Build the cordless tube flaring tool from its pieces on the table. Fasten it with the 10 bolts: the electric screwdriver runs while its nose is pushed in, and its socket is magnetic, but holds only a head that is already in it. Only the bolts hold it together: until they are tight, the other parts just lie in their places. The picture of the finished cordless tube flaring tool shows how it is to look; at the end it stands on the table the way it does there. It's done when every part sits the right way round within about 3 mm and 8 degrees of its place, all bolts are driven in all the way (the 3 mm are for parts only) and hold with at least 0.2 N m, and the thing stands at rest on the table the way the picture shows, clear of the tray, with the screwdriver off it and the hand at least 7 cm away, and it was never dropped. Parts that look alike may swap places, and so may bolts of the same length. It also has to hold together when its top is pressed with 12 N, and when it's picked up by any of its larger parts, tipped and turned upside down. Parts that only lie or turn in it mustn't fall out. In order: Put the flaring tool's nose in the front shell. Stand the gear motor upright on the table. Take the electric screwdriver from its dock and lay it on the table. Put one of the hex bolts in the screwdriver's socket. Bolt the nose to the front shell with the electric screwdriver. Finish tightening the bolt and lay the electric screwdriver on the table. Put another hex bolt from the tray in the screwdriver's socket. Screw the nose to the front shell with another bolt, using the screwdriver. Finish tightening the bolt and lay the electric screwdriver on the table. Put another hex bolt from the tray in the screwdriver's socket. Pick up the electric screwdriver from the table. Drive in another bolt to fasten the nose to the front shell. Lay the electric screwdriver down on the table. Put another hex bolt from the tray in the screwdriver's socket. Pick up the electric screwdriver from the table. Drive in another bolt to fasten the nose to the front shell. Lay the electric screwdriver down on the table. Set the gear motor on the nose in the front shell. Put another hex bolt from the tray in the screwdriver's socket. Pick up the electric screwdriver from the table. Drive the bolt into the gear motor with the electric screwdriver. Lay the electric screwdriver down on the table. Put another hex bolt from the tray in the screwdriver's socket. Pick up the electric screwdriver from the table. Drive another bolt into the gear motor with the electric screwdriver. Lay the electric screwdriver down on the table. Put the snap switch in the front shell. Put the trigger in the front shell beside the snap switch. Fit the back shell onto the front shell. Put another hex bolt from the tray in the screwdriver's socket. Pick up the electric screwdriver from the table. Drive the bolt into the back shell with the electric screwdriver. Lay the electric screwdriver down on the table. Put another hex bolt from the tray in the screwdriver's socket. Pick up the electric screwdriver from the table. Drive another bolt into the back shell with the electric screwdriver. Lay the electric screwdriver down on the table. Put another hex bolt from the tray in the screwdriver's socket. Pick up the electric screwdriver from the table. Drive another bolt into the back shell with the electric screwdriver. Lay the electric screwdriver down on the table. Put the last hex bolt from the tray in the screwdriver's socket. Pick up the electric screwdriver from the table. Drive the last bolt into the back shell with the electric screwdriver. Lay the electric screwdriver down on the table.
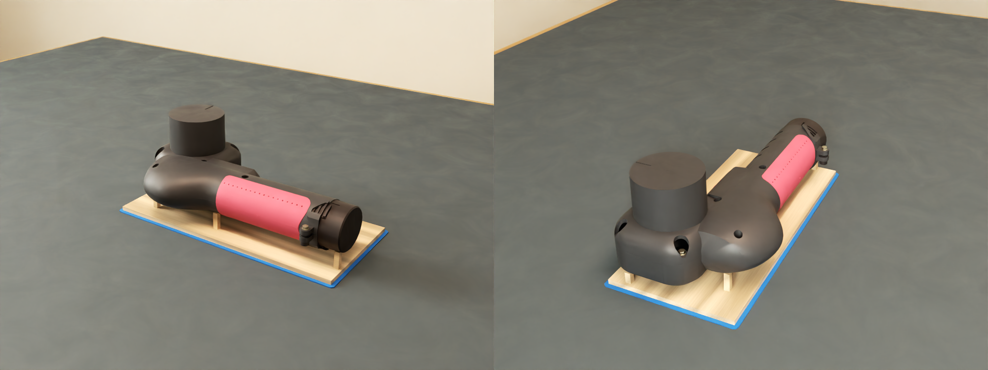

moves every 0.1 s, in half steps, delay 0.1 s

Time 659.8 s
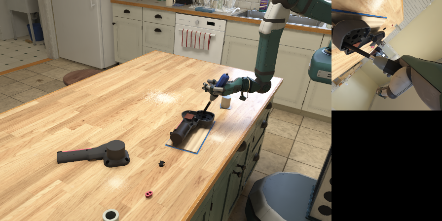C528 R553616531410491542458503409044t515517624i524576625m506576625e615527536

R515500493504498504500
R508500497
R504500498502500500500
hold
R500500500500500500500
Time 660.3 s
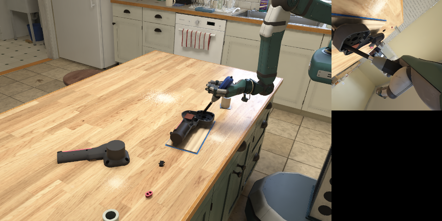C528 R555616530409488541459504409044t515517624i524576625m506576625e614528535

Rt500502500i500499500m500499500
Rt500506500i500495500m500495500
hold
Rt500505500i500495500m500495500
Rt500504500i500495500m500495500
Rt500504500i500495500m500495500
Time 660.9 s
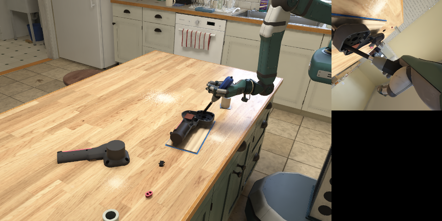C528 R555616530409488541459504409032t515523624i524571625m506570625e614528535

Rt500504500i500495500m500495500
Rt500504500i500501500m500495500
Rt500504500m500495500
Rt500505500i500503500m500495500
Rt500505500m500495500
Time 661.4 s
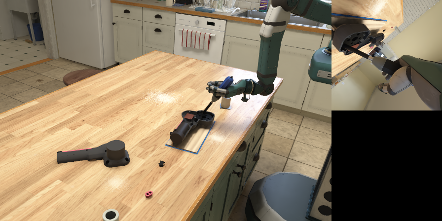C528 R555616530409488541459504409022t516529625i524569625m506563625e614528535

Rt499505500m500495500
Rt499505500m500495500
Rt500505500m500495500
Rt500505500m500495500
Rt500505500m501500500
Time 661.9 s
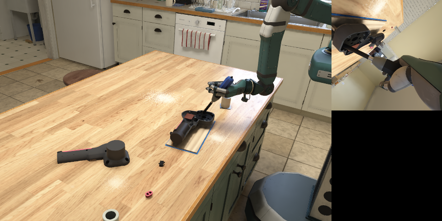C528 R555616530409488541459504409011t515536625i524570625m506555626e614528535

Rt500505500
Rm500500499
Rt501508497i499495499m499494498
Rt502518491i499489497m499488494
Rt504527485i498484496m499484492
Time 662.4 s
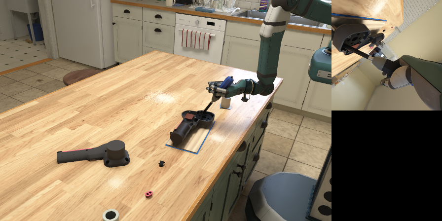C528 R555616530409488541459504409000t516547622i523565624m506552624e614528535

Rt503525485i498487496m499486492
Rt501518489m499489494
Rt502514492m500495498
Ri499489496
hold
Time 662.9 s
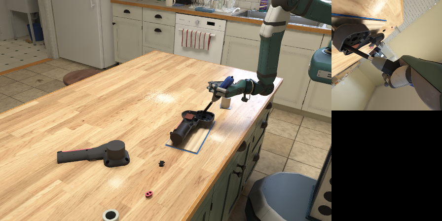C528 R555616530409488541459504409000t517557617i523562624m505541620e614528535

Ri499488496m499495497
Rt502514491
hold
Rt501515491
Rm499495497
hold
hold
hold
hold
hold
hold
hold
hold
hold
Rt500514491
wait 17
R498498502498500498500
R493498505497502494500
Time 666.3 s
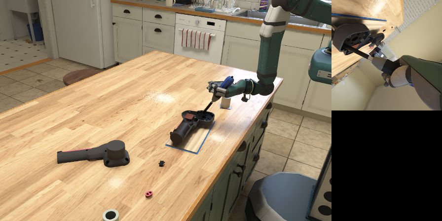C528 R555616530409488541459504409000t518558618i524562624m505541619e614528535

R491498507493502491500
R489498509493502491500
R487498509493502491500
R485498507493502489500
R487498507493502489500
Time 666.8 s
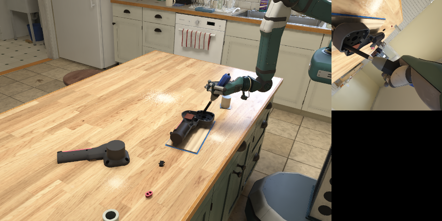C528 R552616532410497543457502410000t518558618i524562624m505541619e616524537

R487498509495502490500
R489498511495502491500
R491500511493502491500
R489500509493502491500
R487500507493502491500
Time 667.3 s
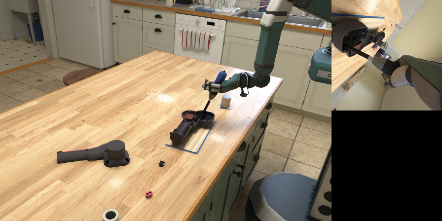C528 R549616534411506544456501410000t518558618i524562624m505541619e617520538

R487500507493502491500
R489500507493502489500
R489500509493504489500
R489500509493504491500
R489500509493504491500
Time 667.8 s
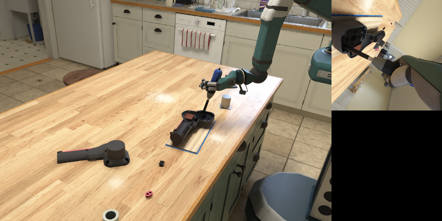C528 R546616536413517546453499412000t518558618i524562624m505541619e619516540

R489500509495504491500
R489500509495504491500
R491502509493504491500t500514492
R489500509493504491500
R489500509493504491500
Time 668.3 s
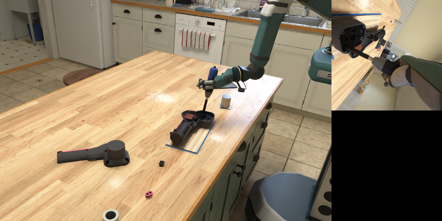C528 R544617539416526548450498413000t518557618i524562624m505541619e620514542

R489502509493504491500t500515491
R491502507493504491500i497488496m499495497
R493502507495504493500
R493500505495502493500
R494500503496502496500
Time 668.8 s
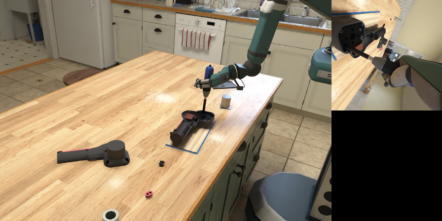C528 R541618541419533549448496415000t517558618i523562624m505541619e620512543

R496498504
hold
hold
hold
R500498498498500498500
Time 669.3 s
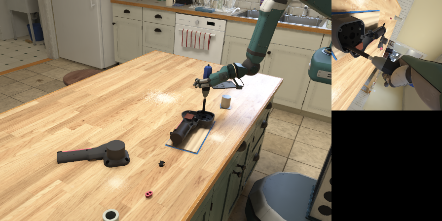C528 R541618541420534549447496415000t517558618i523563624m505541619e621512544

hold
hold
R502498500
R502498500498500500500
hold
Rt499515491
hold
hold
Ri499487495
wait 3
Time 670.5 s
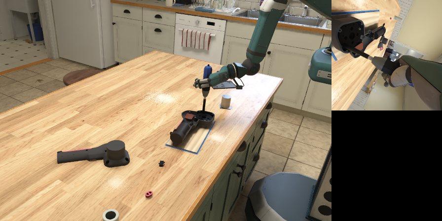C528 R541618541420535549447496415000t517558618i524562624m505541619e621512544

Ri497488496
hold
hold
hold
hold
hold
Rm499495498
hold
Rm499495497
Rt499516490i498487495
hold
Rm499495497
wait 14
Rt499514491i498488496
Rt498508496i498491498m500498500
Rt497502499i499495499m500501501
Rt496499501i499496499m500502502
Rt495498501i499497499m500503502
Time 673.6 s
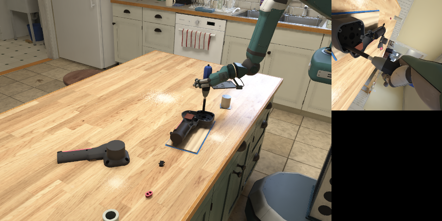C528 R541618541420535549447496415000t518556619i524562625m506541621e621512544

Rt496497501i499498499
Rt496496502
Rt496495502i500498499m501504502
hold
Rt496495502i500499500
Rm501504503
Rt496494502
hold
hold
Rm500505502
hold
hold
Rt496495502i500499500
Rm501504503
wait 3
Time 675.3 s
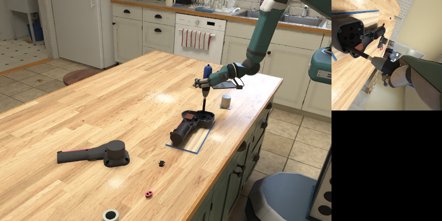C528 R541618541420535549447496415000t518553621i524563625m505542622e621512544

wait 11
R500500500500500500500t498498501m500503502
Rt499500500i500500499m500501500
Rt500498500i500502500m500502500
Rt500495500i500504500m500504500
Rt499487502i500506500m501513502
Rt497483503i500502500m501516502
Rt497485503i500497500m501515503
Rt498490502i500493500
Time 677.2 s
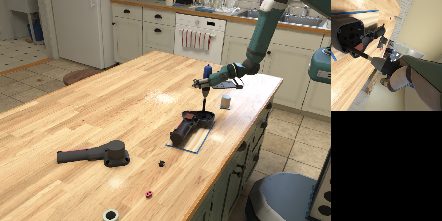C528 R541618541420535549447496415009t516538623i524567625m506557623e621512544

Rt499495502m500504502
Rt499497501
hold
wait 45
Rt500495500i500504500m500504500
R502500498
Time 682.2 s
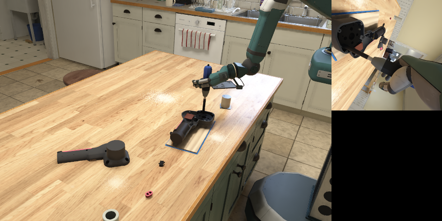C528 R541618541420535549447496415015t515532624i524562625m506562625e621512544

R504500496t500496500
R507500495502498502500
R507500495504498504500
R507500493505496509500
R507498493507496511500
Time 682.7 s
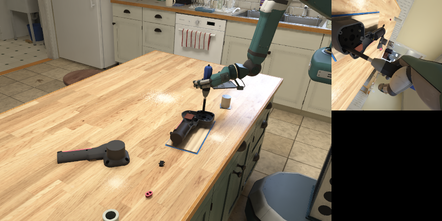C528 R542618540419533548448496415022t515528624i524565625m506565625e621512543

R507498495511496515500
R507498495511496517500
R505498494511496517500
R505500494511496515500
R505500494511496515500
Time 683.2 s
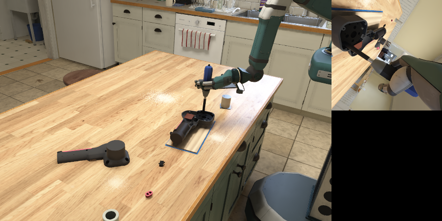C528 R543617538413516547452498412022t515528624i524565625m506565625e618518541

R506500497511498515500
R504498496511498515500
R504500496509498513500
R504500496505498510500
R504500498503500506500
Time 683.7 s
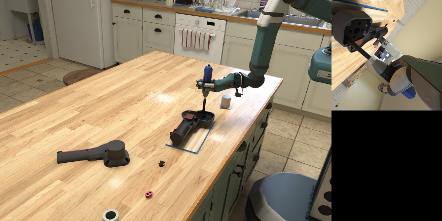C528 R544616537411502546454499411022t515528624i524565625m506565625e615523540

hold
R500500500502500502500
R500500500
hold
hold
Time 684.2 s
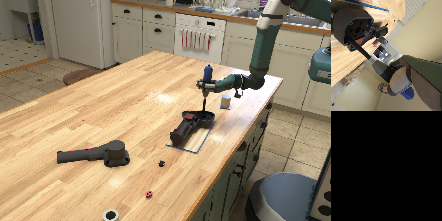C528 R545616537411500546454500411022t515528624i524565625m506565625e615524540

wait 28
Rt500498500i500502500m500502500
Rt500489500i500511500m500511500
hold
hold
hold
hold
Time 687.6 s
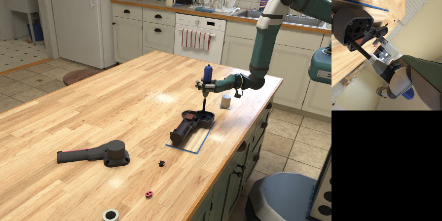C528 R545616537411500546454500411044t515517624i524576625m506576625e615524540

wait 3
R502500498
R506500497
R510502495500498500500
R517500491
R519500490500498500500
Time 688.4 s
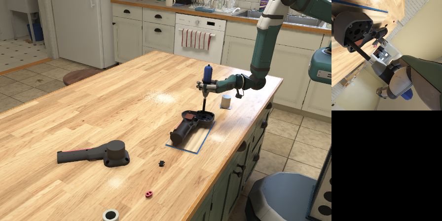C528 R547616536411500545455500411044t515517624i524576625m506576625e615524539

R519500490500498500500
R517500489500498500500
R515500491500498500500
R510500495
R506500497
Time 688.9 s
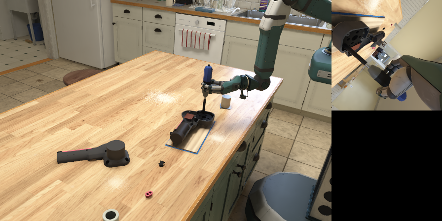C528 R551616533410500544456500410044t515517624i524576625m506576625e616524537

R504500498500500500500
hold
hold
Rt500505500i500496500m500495500
hold
Rt500505500i500496500m500495500
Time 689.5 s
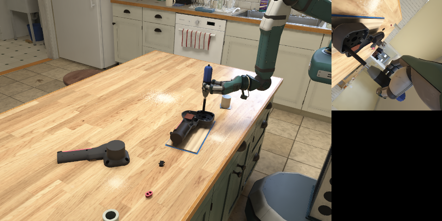C528 R551616533410500543457500410042t515518624i524576625m506575625e616524537

Rt500504500i500496500m500495500
Rt500503500i500496500m500495500
Rt500503500i500496500m500495500
Rt500499500i500496500m500500499
Ri500496500
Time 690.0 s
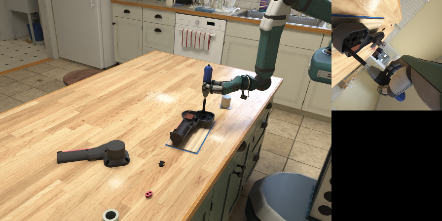C528 R551616533410500543457500410031t515523624i524569625m506568626e616524537

Rt500502500i499500500m500498500
Rt501517496i499495498m500492498
Rt503530491i498489496m499486495
Rt504535487i498484495m499483493
hold
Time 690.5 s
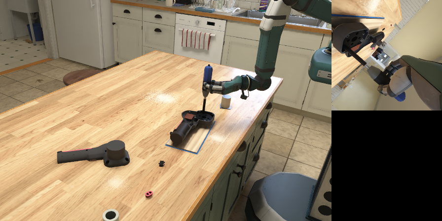C528 R551616533410500543457500410027t515525624i523567625m506567625e616524537

Rm499483493
R500498500
hold
Rt503533487
hold
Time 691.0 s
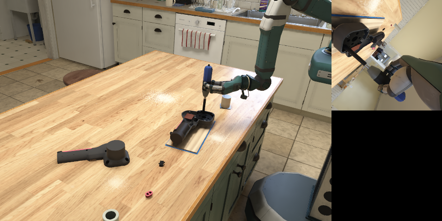C528 R551616533410500543457500410026t515525624i523567625m506567625e616523537

hold
hold
hold
hold
hold
hold
hold
hold
hold
hold
hold
hold
hold
hold
hold
Rt502533487
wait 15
R500502500
R502504500
R502508500
R502512500
R500514500
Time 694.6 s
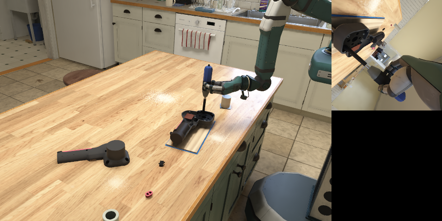C528 R551617533410500543457499410026t514526624i523567625m506567625e615525537

R500512500
R502510500i499487497
Rt504536486i499489497m500486495
Rt505534487i499487496
R500508504m500484493
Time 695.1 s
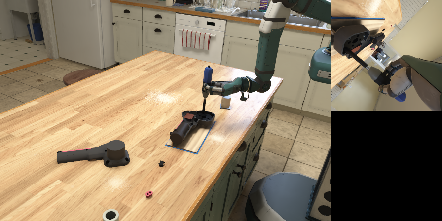C528 R551618532410499543457499410026t513525624i523566625m505566625e615526537

hold
hold
hold
hold
hold
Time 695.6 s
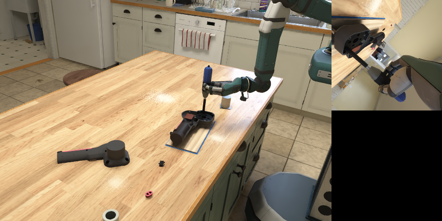C528 R551618533410499543457499410026t513525624i523566625m506566625e615526537

R502504500
R502496500
R502492502t505534487
R502494502
hold
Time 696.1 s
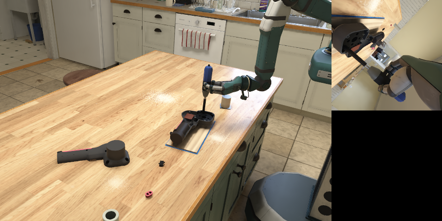C528 R551616533410500543457499410026t514525624i523566625m506566625e616524537

R500498500
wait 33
R500498500
R500480502
R496458504
R480440518497504494500
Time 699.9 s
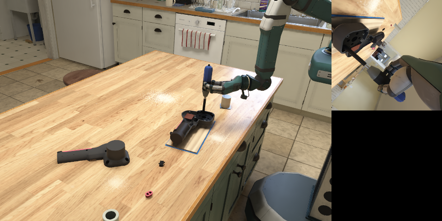C528 R551615533410500543457500410026t515525624i524566625m506566625e616523537

R465440535491508483500t502534487m499484494
R448460546483512470500
R436488546477516462500
R431506550474518457500
R433514556472522457500
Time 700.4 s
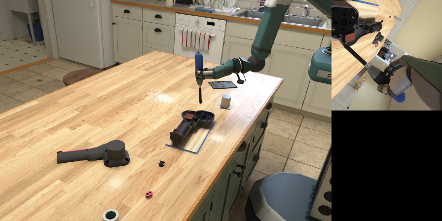C528 R541606542416521549449499414026t516525624i524566625m506566625e624506544

R440516565470524459500
R447520572469528461500
R457526578469532465500
R464530583469534469500t501534487
R472534584468536471500
